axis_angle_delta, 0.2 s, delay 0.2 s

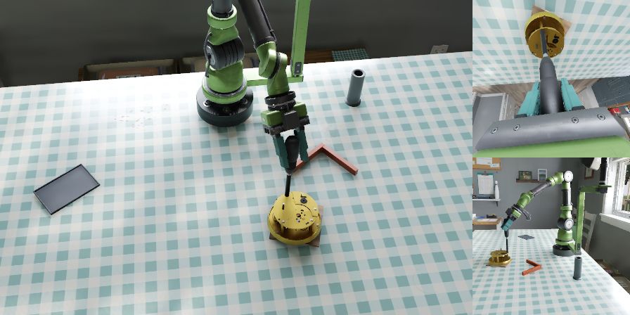R 406 122 977, 59 17 -79, -26 97 2, 39. Camera 1229 -98 1974, -64 7 -76, 11 99 0

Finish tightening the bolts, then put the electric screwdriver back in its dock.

position: 0.0 0.0 -0.4; rotation: 0.99 -0.16 -0.02 0.4; gripper: 2.9
